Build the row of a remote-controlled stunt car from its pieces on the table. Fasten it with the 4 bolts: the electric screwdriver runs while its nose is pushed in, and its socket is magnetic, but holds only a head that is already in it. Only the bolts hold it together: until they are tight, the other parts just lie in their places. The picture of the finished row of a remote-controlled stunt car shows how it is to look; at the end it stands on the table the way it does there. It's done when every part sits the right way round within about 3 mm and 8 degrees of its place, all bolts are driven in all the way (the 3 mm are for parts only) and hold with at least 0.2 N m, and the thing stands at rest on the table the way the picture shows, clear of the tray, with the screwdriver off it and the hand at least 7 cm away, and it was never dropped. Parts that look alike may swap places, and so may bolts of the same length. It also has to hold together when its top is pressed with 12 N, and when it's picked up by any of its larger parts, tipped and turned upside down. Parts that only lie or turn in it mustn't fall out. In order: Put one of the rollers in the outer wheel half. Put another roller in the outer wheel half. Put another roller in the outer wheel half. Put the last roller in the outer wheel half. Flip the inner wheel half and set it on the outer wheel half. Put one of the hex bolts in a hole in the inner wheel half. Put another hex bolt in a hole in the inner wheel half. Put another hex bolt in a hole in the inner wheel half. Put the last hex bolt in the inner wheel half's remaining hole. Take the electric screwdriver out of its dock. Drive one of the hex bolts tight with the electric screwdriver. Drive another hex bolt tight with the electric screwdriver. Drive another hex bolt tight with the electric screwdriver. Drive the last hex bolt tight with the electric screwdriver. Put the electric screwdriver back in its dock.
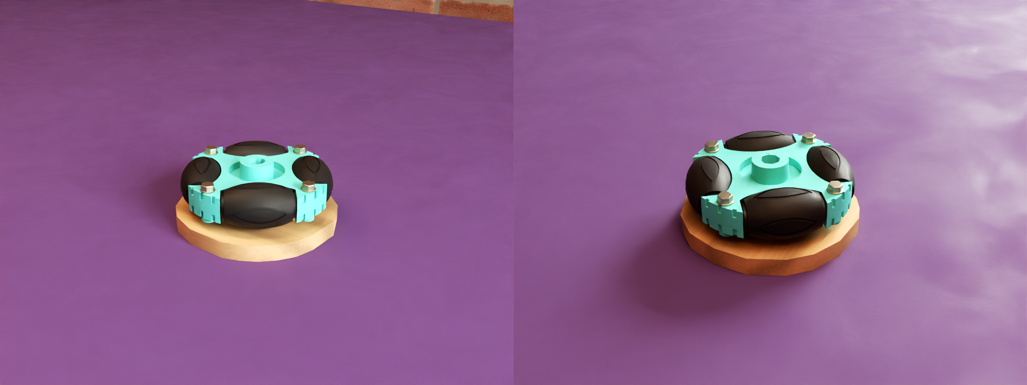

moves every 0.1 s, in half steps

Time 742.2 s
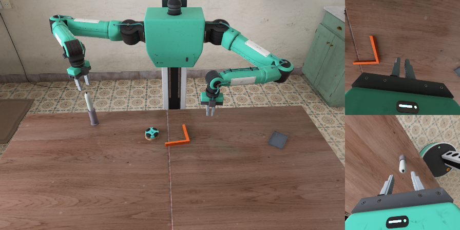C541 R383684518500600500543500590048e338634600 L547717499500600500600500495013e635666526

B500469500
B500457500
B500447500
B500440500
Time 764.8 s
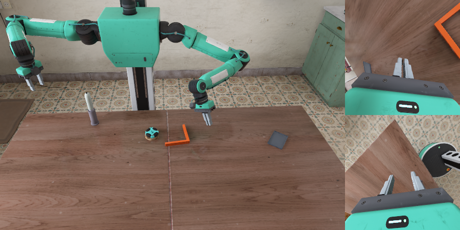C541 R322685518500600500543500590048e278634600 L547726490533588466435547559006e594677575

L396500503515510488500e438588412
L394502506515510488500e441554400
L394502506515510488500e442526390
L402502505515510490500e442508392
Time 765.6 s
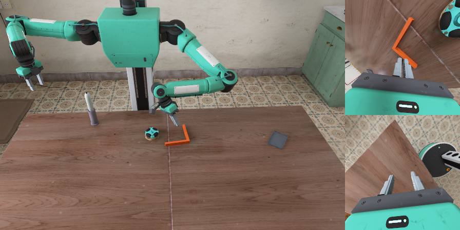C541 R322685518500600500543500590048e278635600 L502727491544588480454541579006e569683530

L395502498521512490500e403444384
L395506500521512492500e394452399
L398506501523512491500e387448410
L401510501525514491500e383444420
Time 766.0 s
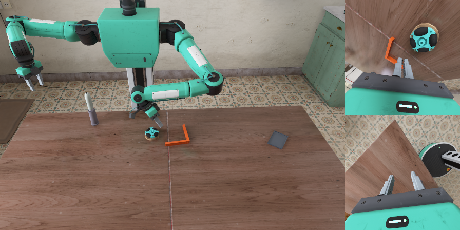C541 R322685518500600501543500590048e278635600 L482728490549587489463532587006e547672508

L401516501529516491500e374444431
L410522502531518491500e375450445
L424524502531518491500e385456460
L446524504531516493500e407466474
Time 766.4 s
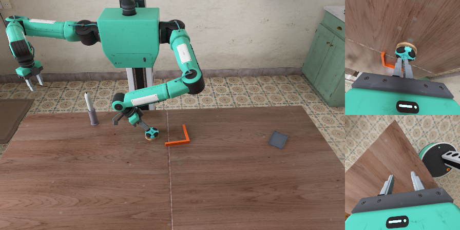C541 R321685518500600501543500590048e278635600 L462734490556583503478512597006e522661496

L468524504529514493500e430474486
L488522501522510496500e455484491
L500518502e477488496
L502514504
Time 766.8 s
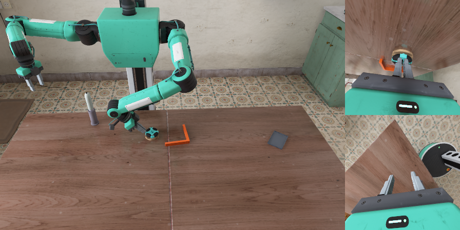C541 R322685518500600501543500590048e278635600 L459738491559580510484500599006e512657494

L502504502
hold
hold
hold
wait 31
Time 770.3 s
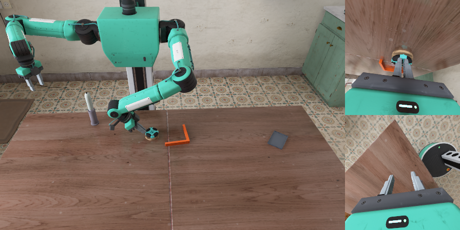C541 R322685518500600500543500590048e278634600 L459739491559580509484500599006e512657494

L504500504e494490497
hold
L504500504e492482497
L504502502
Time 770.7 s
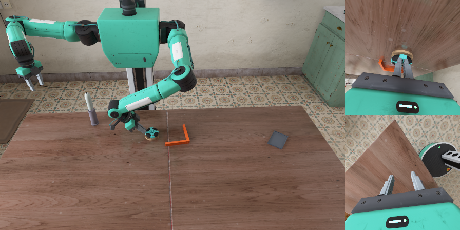C541 R322685518500600500543500590048e278634600 L460739491559580509484500599006e511654493

L502502502e490488497
L502504502
hold
hold
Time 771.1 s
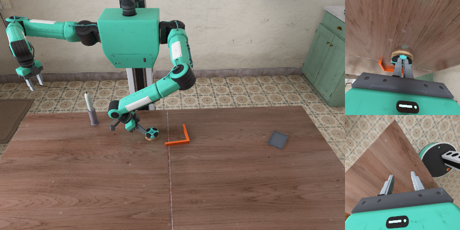C541 R321685518500600501543500590048e278635600 L460740491559580510484500599006e510653493

hold
L502500504
hold
L502502502
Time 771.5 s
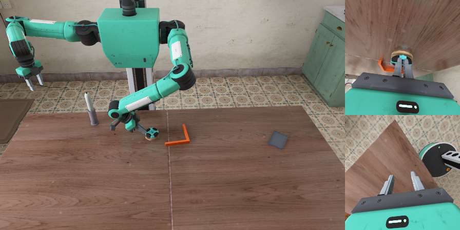C541 R322685518500600500543500590048e278635600 L460740491559580510484500599006e510653493

hold
hold
L502498502
hold
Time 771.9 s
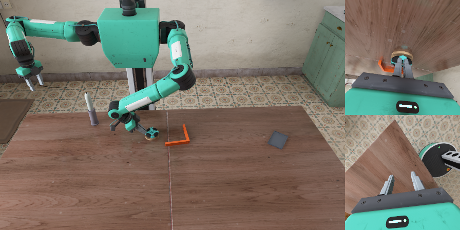C541 R322685518500600500543500590048e278635600 L460740491559580510484500599006e510653493

hold
hold
hold
hold
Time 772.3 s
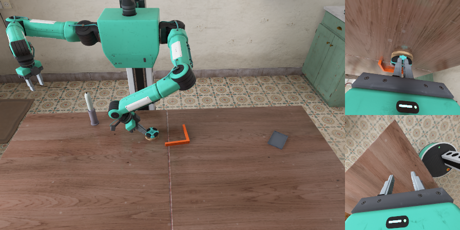C541 R322685518500600500543500590048e278635600 L460740491559580510484500599006e510653493

hold
hold
hold
hold
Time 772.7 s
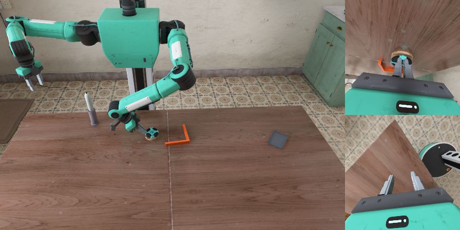C541 R322685518500600500543500590048e278635600 L460740491559580510484500599006e510653493

hold
hold
hold
hold
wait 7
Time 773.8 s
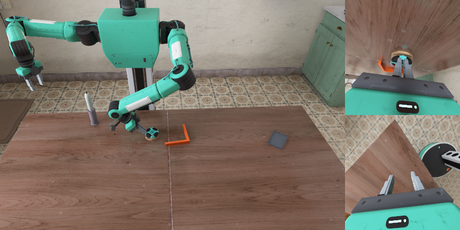C541 R322685518500600500543500590048e278635600 L460740491559580510484500599006e510653493

hold
hold
hold
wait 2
L502500502
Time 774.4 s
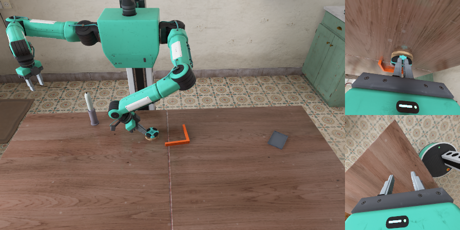C541 R322685518500600500543500590048e278635600 L460740491559580510484500599006e510653493

L500504502
L500504500500500500514
L502502500500502500507
L502500502
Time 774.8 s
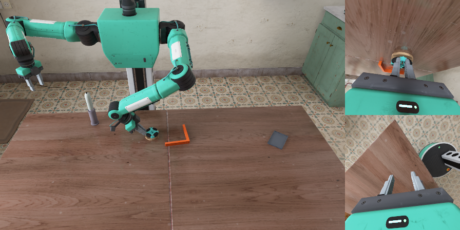C541 R322685518500600500543500590048e278635600 L460741491559580509485500599013e510654493

hold
hold
hold
hold
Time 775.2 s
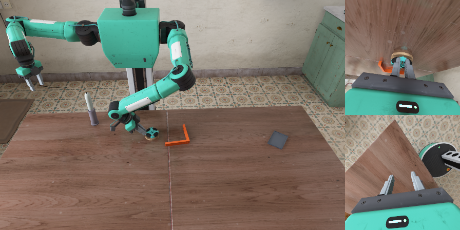C541 R322685518500600500543500590048e278635600 L460741491559580509485500599013e510654493

hold
hold
hold
hold
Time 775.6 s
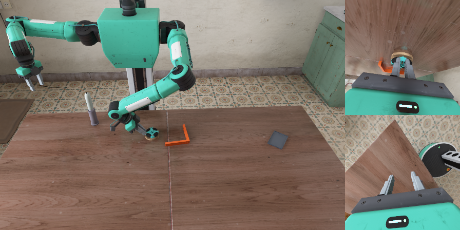C541 R322685518500600500543500590048e278635600 L460741491559580509485500599013e510654493

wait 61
R506498501500500500504 L500496502
R520494502500496500500 L494488501
R540490502500492500500 L490480499500500502500
R565486503500488500500 L488478499499500508500
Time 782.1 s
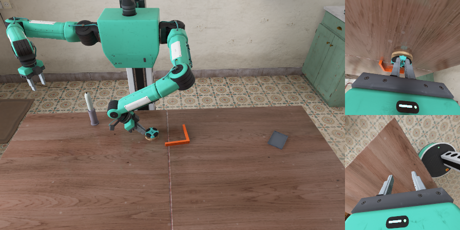C541 R325684518500600500541500591052e277637597 L458739491559580509485500599013e509653493

R583484503500486500500 L492482501498498514500
R597484501500486500500e502542411 L500486502495498525500
R600486499500486500500 L508488503494500533500
R602486499500484500500 L512488503494500539500
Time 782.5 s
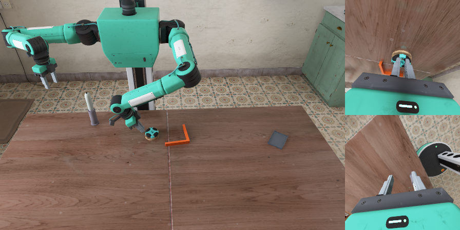C541 R344681518500600500531500595052e278645580 L458736491545589507484501599013e518649494

R599488499500484500500 L514492502494500539500
R597490499500484500500e537540381 L516494502494500541500
R599494503500484500500e542516385 L521496504494500541500
R599500503500482500500e542490393 L523496508494500539500
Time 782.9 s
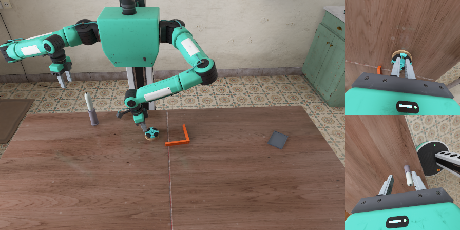C541 R364679518500600500520500598052e285653555 L461735491517598503484500599013e538649499

R593510502500480500500e544480405 L525498509494500539500
R576524500500480500500 L527496509494500539500
R558538500500480498500 L529496507494500539540
R532546502500484498500 L529500509494500539540
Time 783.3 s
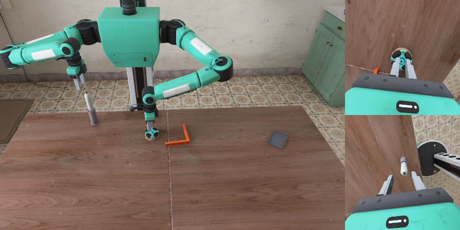C541 R381684517499600500506500600052e294653539 L466734492489599499484500599028e559652510

R513540505500490498500 L529500507492500539540
R503524506 L527502507492500539540
L527502507494500539526
L525502505494500539500
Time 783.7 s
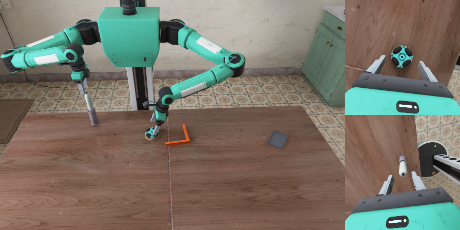C541 R382690518500600500501500600052e294656539 L471735493466594494484500599094e576656526

L523504506494500541500
L519506506494502541500
L517508504494502539500
L514508502494500539500
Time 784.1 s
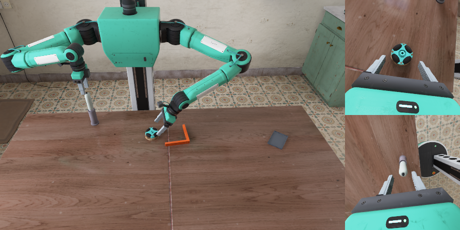C541 R382690518500600500501500600052e294656539 L476736494438578491485499599094e586659541

L512510503494500539500
L508510503494500537500
L502508502494500533500
L494508501495498525500
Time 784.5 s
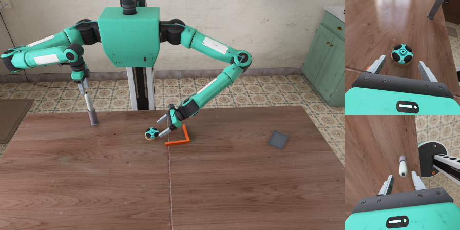C541 R382690518500600500501500600052e294656539 L478738494420558488485499599094e590667551

L488508499496498515500
hold
hold
hold
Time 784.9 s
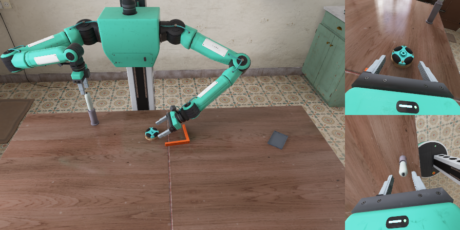C541 R382690518500600500501500600052e294656539 L477739494416553486484500599094e589671553

hold
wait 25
R500504502 L494502501
R502516504 L484508500
R504530504 L473514497
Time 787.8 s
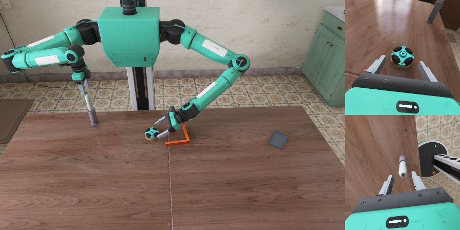C541 R383692518500600500501500600052e294657539 L474741494416553486484500599094e589672552

R502540504e500514502 L469514495
R500546504 L473514495500500500500e483512472
R502548504 L476514499
R502550504 L478510498
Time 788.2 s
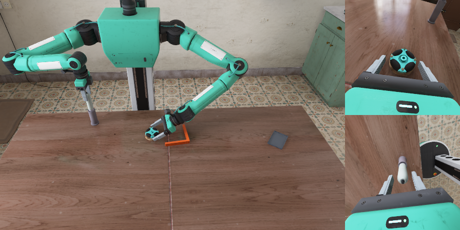C541 R383702518500600500501500600052e294660540 L469744492416553487484500599094e585674546

R500548504 L482510500
R498540502 L490504499
R500530502 L494502503
R502520502 L496500502
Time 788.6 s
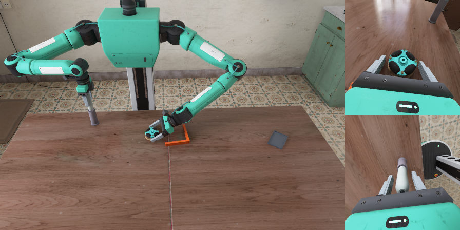C541 R383711518500600500501500600052e294664542 L467746492416553487484500599094e584675544

R502512502 L496498502
R500506502
hold
hold
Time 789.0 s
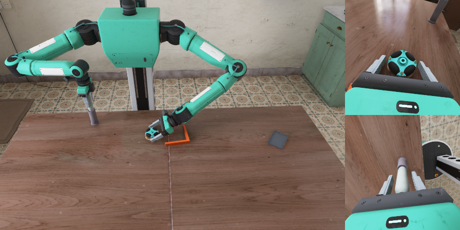C541 R383712518500600500501500600052e294665542 L466746492416553487484500599094e583676544

R500498502500500500468 L500498502500500500468
hold
hold
hold
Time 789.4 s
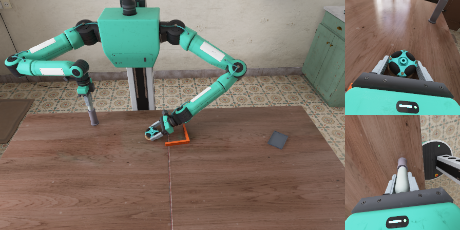C541 R383712518500600500501500600030e294665542 L466745492416553487484500599077e583675544

hold
hold
hold
hold
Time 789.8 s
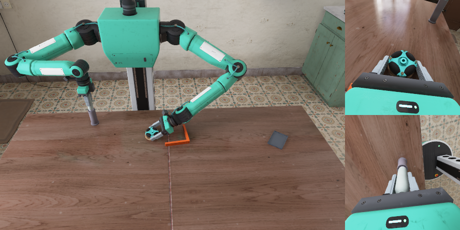C541 R383712518500600500501500600030e294665542 L466746492416553487484500599077e583676544

hold
hold
hold
hold
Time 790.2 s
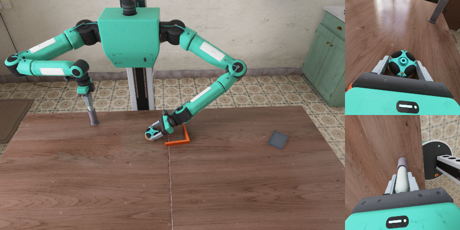C541 R383712518500600500501500600030e294665542 L466746492416553487484500599077e583676544

hold
hold
hold
hold
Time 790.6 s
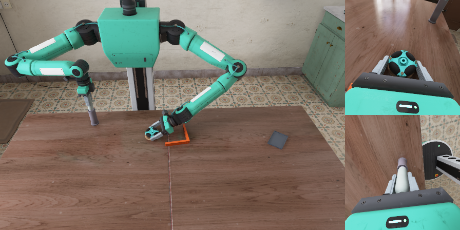C541 R383712518500600500501500600030e294665542 L466746492416553487484500599077e583676544

hold
hold
hold
hold
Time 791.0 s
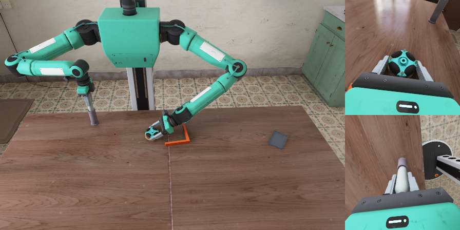C541 R383712518500600500501500600030e294665542 L466746492416553487484500599077e583676544

hold
hold
hold
hold
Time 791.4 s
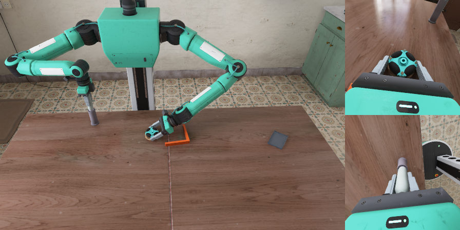C541 R383712518500600500501500600030e294665542 L466746492416553487484500599077e583676544

hold
hold
hold
hold
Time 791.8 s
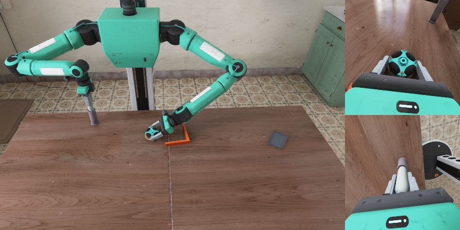C541 R383712518500600500501500600030e294665542 L466746492416553487484500599077e583676544

hold
hold
hold
hold
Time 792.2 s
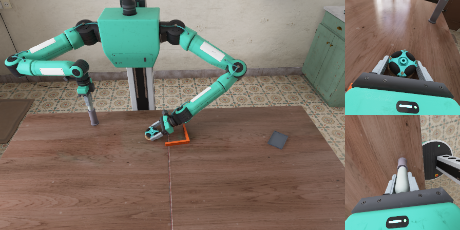C541 R383712518500600500501500600030e294665542 L466746492416553487484500599077e583676544

R500498502
R500484502
R500464502
R500440502 L500500502
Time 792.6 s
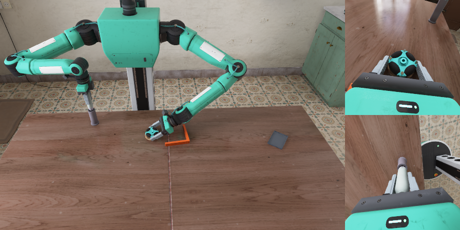C541 R383707518500600500501500600030e294664541 L466746492416553487484500599077e584675544

R500424502 L500502502
R502418502 L500504502
R500420500 L500506502
R500426500500496500500
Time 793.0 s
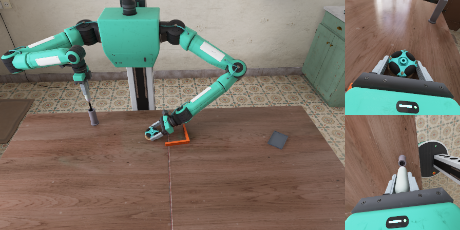C541 R383691518500600500501500600030e295657538 L466746492416553487484500599077e583676544

R502432500500494500500e506460483
R514442496500486500500e513452472
R527452491500478500500e524448461
R551462484500472500500e542452443
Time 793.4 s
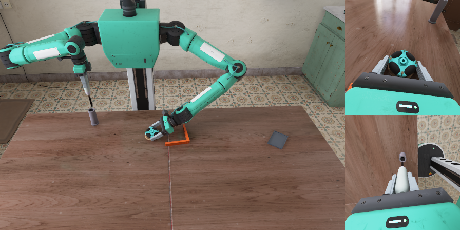C541 R387680517500600500489500599030e297648533 L466746492416552486484500599077e584677544

R570468476500468500500e561456429
R585480470500470500500e574454421 L500508502
R593492470500472500500
R595500467498474500500e588490426
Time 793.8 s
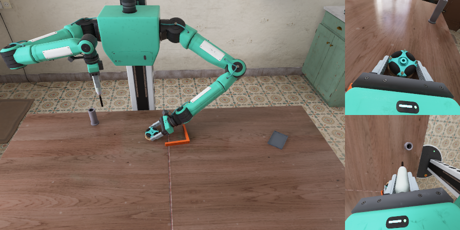C541 R405677511499600501468499595030e312639517 L466746492416552487484500599077e583675545

R597508467498476498500
R595512467500478498500
R591514468500478498500
R593516468500478498500
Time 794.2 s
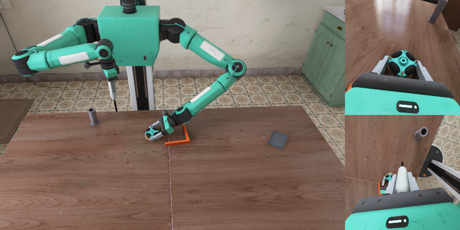C541 R423679504500600501454499589030e332640504 L466746492416552487484500599077e583675545

R597518469498478498500
R597524469498476500500e595506465
R593530472500476500500 Le501508494
R587534472500476498500e584516479
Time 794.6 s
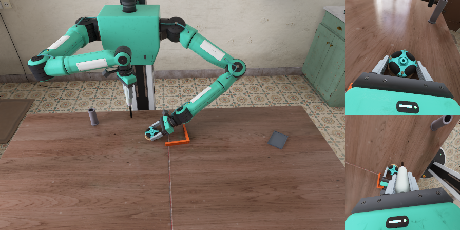C541 R445686497499600501438499579030e352642496 L466746492416552486484500599077e582675545

R586540474500472498500
R576540475498470498500
R563554483498468498500
R539550488500474498500
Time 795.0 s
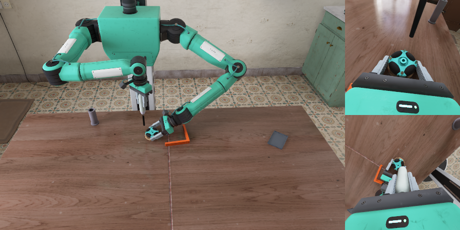C541 R461696493499600500422500563030e367647494 L466746492416552487484500599077e583676545

R517538494500482498500
R504520498
hold
R498500502500500500500
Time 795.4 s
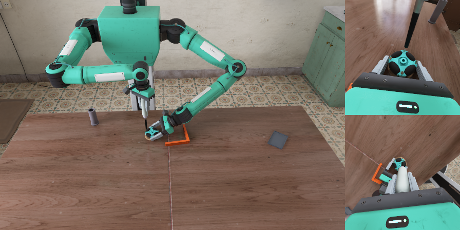C541 R462700492500600500419500559030e369650494 L466746492416552487484500599077e583676545

hold
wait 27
R496500500
R492506499
R492510499
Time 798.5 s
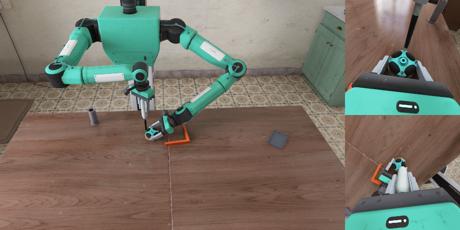C541 R461702492500600500419500559030e369650494 L466746492416552487484500599077e583676545

R494510501
R498508500
R498506502
R498506502
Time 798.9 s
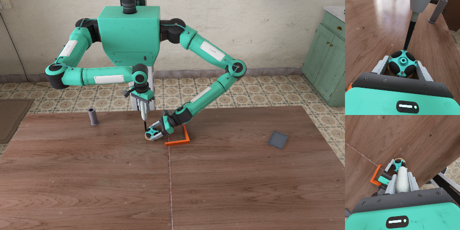C541 R461704492500600500419500559030e368651494 L466746492416552487484500599077e583676545

R500504502
R500504502
R498502502
R498504502
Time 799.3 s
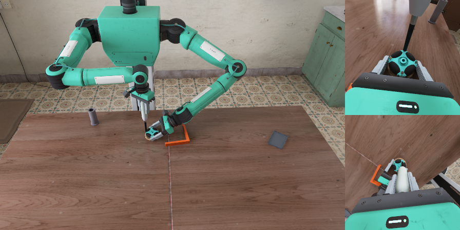C541 R461705492500600500419500559030e368652494 L466746492416552486484500599077e583676545

R498508502
R498510502
R498512502
R496512502
